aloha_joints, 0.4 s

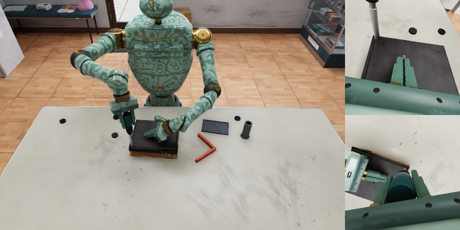R joints 108 26 -90 80 118 -96 55, 624 -112 217, 23 12 -97, 47 -88 0, 37. L joints 68 13 -58 63 -101 81 -93, 566 -44 83, -15 -81 -57, -98 17 0, 2. Torso joints 246. Base. Camera 1402 97 991, -74 -1 -68, -2 100 0
[1.185, 0.235, -1.010, 1.106, -1.771, 1.410, -1.622, 0.01, 1.890, 0.452, -1.574, 1.391, 2.056, -1.680, 0.962, 0.34, 0.246, 0.000, 0.000, 0.000]

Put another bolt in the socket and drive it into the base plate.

[1.185, 0.233, -1.015, 1.101, -1.775, 1.410, -1.623, 0.00, 1.889, 0.453, -1.566, 1.386, 2.068, -1.689, 0.927, 0.00, 0.246, 0.000, 0.000, 0.000]
